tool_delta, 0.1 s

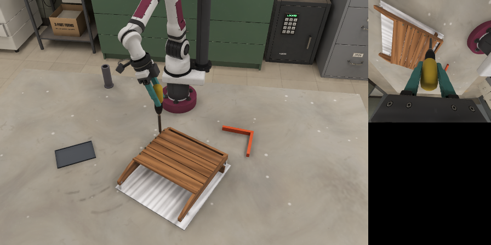R -89 740 898, 33 94 -8, 22 1 98, 35. Camera 997, 0 69 72, 100 0 0

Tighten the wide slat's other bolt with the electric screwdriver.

R501500501500500500490
